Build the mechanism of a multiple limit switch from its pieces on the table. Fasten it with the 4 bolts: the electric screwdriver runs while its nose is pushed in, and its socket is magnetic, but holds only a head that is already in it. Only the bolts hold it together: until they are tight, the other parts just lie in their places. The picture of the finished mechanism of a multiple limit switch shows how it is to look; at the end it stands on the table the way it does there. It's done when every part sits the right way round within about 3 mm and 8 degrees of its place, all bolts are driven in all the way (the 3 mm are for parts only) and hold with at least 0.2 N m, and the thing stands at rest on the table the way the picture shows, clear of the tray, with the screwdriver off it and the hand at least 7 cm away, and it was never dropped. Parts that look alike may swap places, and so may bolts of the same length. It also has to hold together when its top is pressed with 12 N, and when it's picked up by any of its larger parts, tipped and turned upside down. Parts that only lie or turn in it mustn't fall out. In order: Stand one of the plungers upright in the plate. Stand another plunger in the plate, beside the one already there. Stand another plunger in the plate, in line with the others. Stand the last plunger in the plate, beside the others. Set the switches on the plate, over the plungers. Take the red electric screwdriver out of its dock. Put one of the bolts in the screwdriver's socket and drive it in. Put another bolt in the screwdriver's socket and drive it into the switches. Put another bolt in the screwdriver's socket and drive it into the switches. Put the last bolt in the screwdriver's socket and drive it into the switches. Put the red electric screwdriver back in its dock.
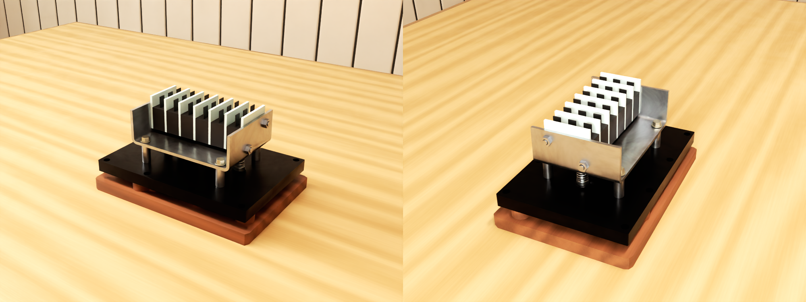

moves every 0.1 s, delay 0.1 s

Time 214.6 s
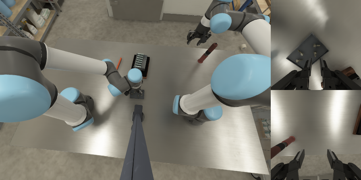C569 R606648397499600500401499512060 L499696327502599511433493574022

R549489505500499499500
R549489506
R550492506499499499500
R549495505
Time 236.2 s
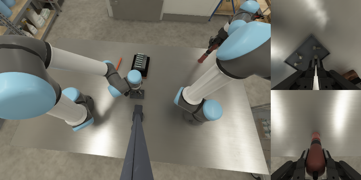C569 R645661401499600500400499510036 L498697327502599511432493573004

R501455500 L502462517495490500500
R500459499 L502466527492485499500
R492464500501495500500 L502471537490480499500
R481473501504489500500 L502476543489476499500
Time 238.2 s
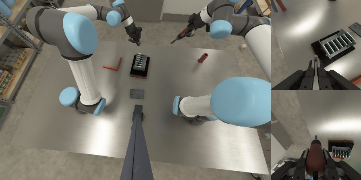C569 R574631403472590533476527407036 L505669419550580467445500417004

R456495501509474500500 L514508503498493499500
R457495502509474500500 L514505496
R458495502509475501500 L509503495
R459495500508476501500 L503502497
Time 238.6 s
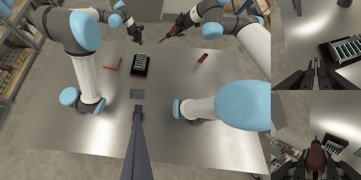C569 R555629404460586531513539409036 L511672420554578469452498412004

R464497500507480501500
R472502502505485501500
R480506503504490501500
R487509503 L500500500
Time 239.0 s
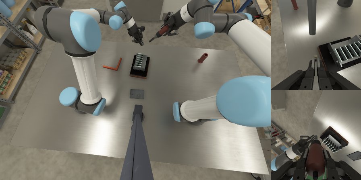C569 R541629404452583527536547420036 L511673420554578469452499412004

R494506503
R498502501500500500500
R500499500
hold
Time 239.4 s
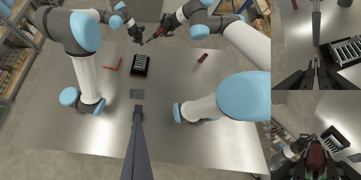C569 R538632405451583527538548421036 L511673420554578469452499412004

hold
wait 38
R498503502
R494509504
R492513504
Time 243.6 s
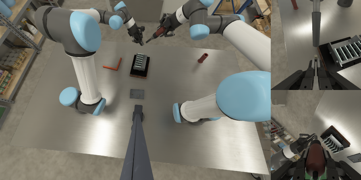C569 R538633405451583527538548421036 L511673420554578469452499412004

R492512504
R494510503
R496506502 L500499500
R498503501498503502500
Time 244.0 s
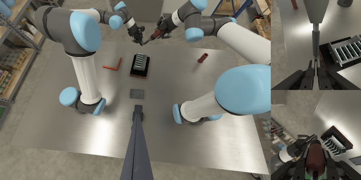C569 R535638407451583527538548421036 L511673420554578469452498412004

R500501501496508503500
R500500500493513505500
R500500500491517506500
R500501500489519506500
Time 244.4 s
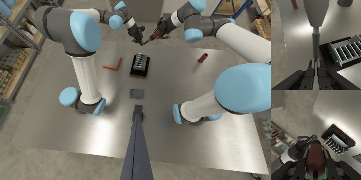C569 R534638407451583527524542413036 L511673420554578469452498412004

R499501501489519506500
R499501501489519506500
R500501500489520507500
R500501500489520507500
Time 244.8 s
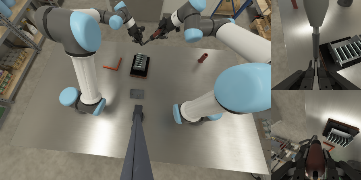C569 R534638407451583527494527404036 L511673420554578469452498412004

R500501501489520507500
R499501501488520506500
R499501500489520506500
R499501500489519506500
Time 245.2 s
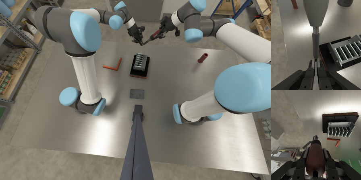C569 R535638408451583527463508407036 L511673420554578469452498412004

R500501500489519507500
R500502500490518506500
R499501500492515505500
R500499500494510503500
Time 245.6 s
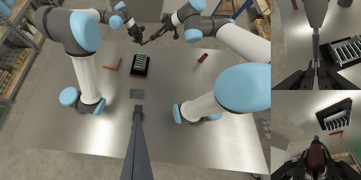C569 R534639407451583527439490421036 L511672420554578469452498412004

hold
hold
hold
hold
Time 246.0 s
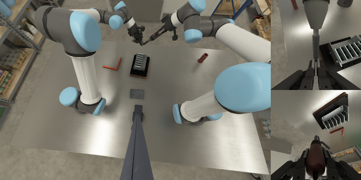C569 R534639407451583527435486425036 L511672420554578469452498412004

hold
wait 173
L500501500500500500514
L500501500500500500512
R500499500
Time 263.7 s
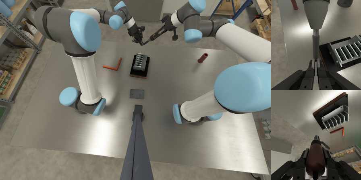C569 R534639407451583527435486425036 L511673420554578469452498412014

hold
hold
hold
R501496499 L498497501
R504489497 L493490504
